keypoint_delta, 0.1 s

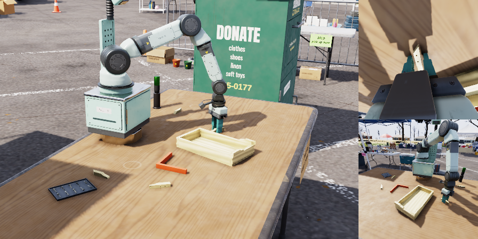R 201 758 1982, 0 100 0, 49 0 -87, 28. Camera 770, 1 34 94, 100 -2 0

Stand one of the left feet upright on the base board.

R500500500513500476487500524
